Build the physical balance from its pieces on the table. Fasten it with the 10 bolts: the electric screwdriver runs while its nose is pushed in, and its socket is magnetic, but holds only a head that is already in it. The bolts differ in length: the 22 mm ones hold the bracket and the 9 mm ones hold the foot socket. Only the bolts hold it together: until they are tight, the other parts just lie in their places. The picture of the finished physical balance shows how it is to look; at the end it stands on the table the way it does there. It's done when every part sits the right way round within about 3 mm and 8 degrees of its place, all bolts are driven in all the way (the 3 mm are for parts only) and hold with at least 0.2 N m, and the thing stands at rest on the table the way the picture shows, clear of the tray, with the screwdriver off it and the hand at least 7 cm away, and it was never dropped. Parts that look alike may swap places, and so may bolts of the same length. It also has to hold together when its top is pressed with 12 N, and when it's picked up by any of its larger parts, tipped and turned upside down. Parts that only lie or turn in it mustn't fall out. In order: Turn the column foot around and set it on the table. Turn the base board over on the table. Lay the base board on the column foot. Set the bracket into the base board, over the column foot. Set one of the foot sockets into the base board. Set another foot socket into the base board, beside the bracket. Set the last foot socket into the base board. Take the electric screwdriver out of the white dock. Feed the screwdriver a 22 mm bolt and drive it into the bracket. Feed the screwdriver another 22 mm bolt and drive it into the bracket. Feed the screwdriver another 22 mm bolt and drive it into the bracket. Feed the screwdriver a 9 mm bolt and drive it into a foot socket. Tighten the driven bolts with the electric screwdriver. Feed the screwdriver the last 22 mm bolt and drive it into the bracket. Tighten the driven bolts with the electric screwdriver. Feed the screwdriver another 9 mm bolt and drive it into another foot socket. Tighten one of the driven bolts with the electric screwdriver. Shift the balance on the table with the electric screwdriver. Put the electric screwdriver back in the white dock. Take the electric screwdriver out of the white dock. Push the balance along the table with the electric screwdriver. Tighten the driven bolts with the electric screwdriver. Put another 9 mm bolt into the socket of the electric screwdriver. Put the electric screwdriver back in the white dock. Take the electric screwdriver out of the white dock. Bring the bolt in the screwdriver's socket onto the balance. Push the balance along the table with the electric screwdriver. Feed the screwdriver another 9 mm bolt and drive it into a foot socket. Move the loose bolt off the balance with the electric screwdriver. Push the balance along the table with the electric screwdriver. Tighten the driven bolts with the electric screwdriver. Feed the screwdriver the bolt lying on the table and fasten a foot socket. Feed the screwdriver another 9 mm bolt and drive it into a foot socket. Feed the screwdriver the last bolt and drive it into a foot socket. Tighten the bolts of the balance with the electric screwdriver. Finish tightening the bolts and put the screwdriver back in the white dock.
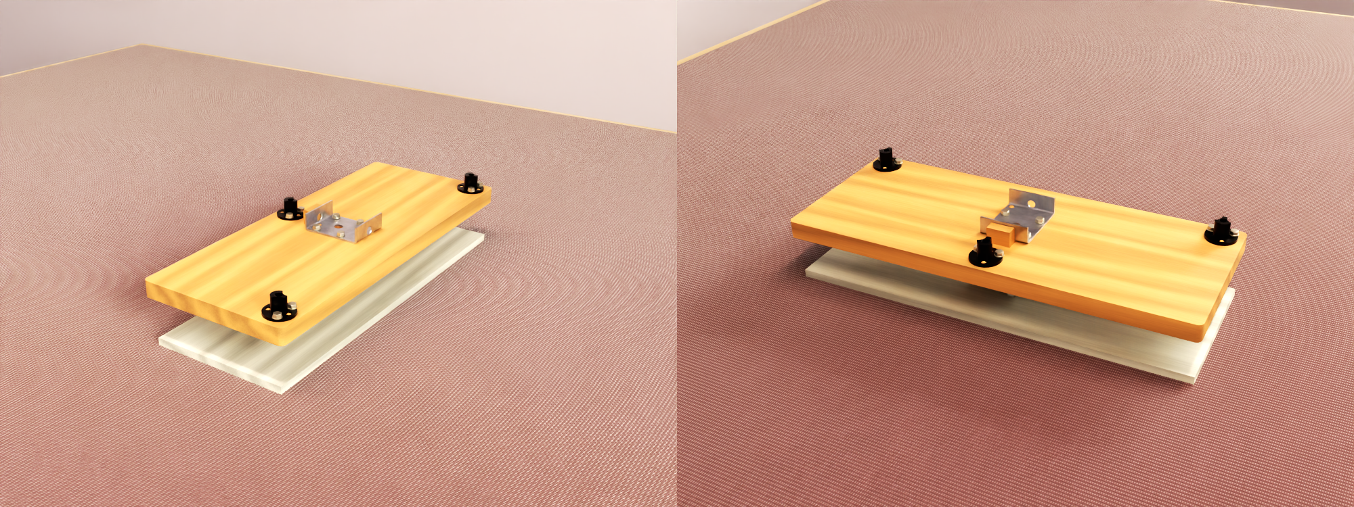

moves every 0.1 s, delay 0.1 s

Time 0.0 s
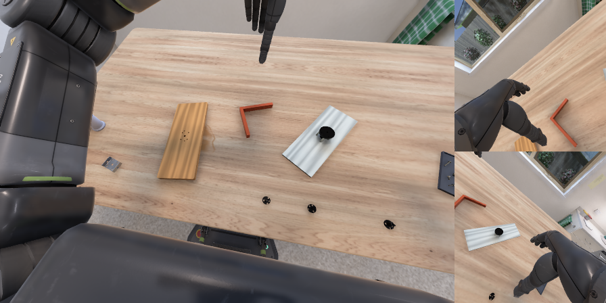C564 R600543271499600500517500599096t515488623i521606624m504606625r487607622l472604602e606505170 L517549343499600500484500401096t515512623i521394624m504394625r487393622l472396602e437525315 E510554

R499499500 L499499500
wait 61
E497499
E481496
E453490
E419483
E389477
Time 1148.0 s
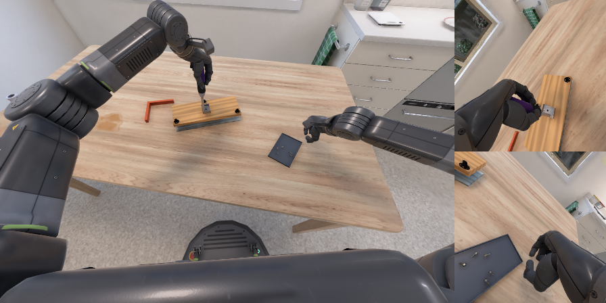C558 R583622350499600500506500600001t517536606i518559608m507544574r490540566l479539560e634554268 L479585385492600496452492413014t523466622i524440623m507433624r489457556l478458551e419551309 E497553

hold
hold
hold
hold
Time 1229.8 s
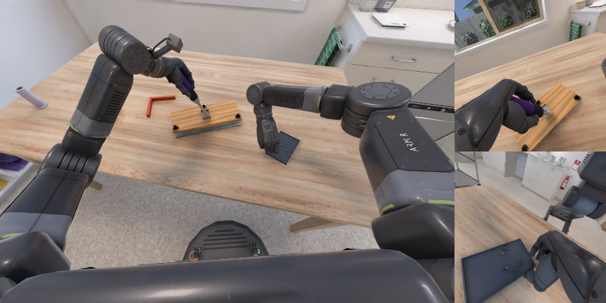C558 R546630341531595500506498400001t517536606i518559608m507544574r490540566l479539560e577558317 L465583369533594504496506400022t515474624i523438625m506435625r490457556l478458551e404584294 E497553

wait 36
R501499499
R502501499
R503504499e497498502
R504509499
R504512500e494501502
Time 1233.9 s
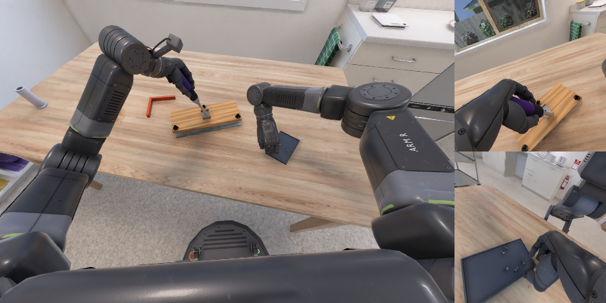C558 R547631341531595500506498400001t517536606i518559608m507544574r490540566l479539560e577558317 L465583369533594504496506400022t515474624i523438625m506435625r490457556l478458551e404584294 E497553

R504514500
R503512500
R502509499500501499500
R500505499
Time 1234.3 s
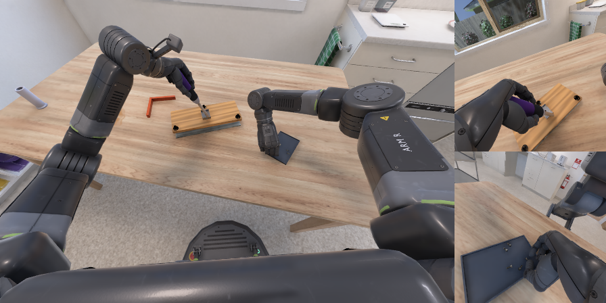C558 R548636341531595500506498400001t517536606i518559608m507544574r490540566l479539560e576559317 L465583369533594504496506400022t515474624i523438625m506435625r490457556l478458551e404584294 E497553

hold
hold
hold
hold
hold
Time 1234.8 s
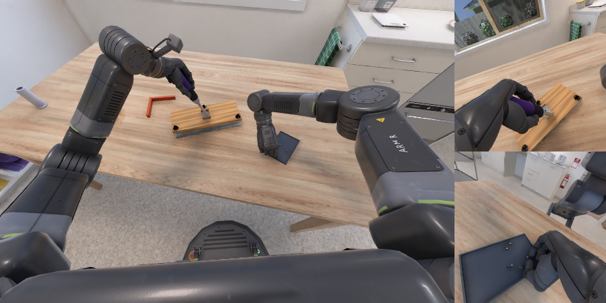C558 R548638341532595500505498400001t517536606i518559608m507544574r490540566l479539560e575560317 L465583369533594504496506400022t515474624i523438625m506435625r490457556l478458551e404584294 E497553

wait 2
R500500499
R501501499 Lt502477493
R501502499
hold
R500501499 Lm500512496
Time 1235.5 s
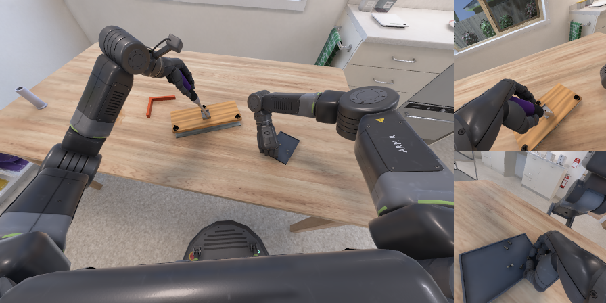C558 R548638341532595499505498400001t517536606i518559608m507544574r490540566l479539560e575561317 L465583369533594504496506400022t515474624i523438625m506435625r490457556l478458551e404584294 E497553

R500501499
R500501499 Lt501477493
R500501499
R500499499t500499501
hold
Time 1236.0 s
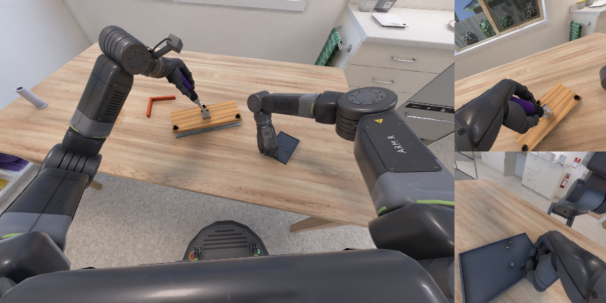C558 R548639341532595500505498400001t517536606i518559608m507544574r490540566l479539560e575561317 L465583369533594504496506400022t515474624i523438625m506435626r490457556l478458551e404584294 E497553

Rt500499501
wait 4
R501500499t500499500
R501501499i500499500
R500502498t500504500i501495500
hold
Ri501495500
R500499499i500496500
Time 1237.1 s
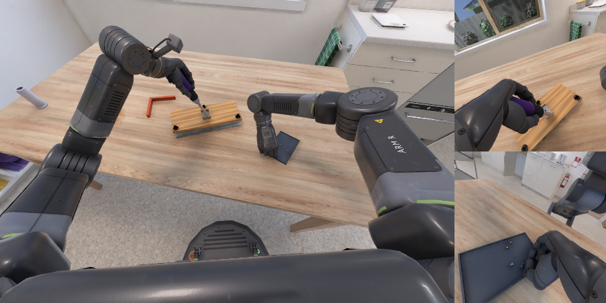C558 R548639341532595500505498400000t518538606i519554608m507544574r490540566l479539560e575561317 L465583369533594504496506400022t515474624i523438625m506435626r490457556l478458551e404584294 E497553

R501501498t499503500
Rt499503500
R501499498t499500500
R501496499t500502499i501496498m500500498r500500498l500501498
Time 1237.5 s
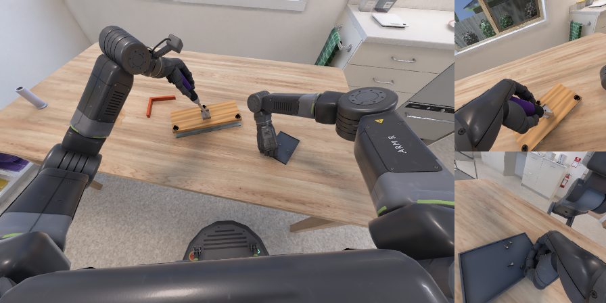C558 R548639341532595500505498400000t518539606i519552608m507544574r490540566l479539560e575561317 L465583369533594504496506400022t515474624i523438625m506435626r490457556l478458551e404584294 E497553

R501494500t500502498m500500497r500500497 Lm499512495
R501492500t501503498m500500497r500500497l501500497
R500492499m500500497r500500497l500500498
R500493499m500500497r500500497l500500498
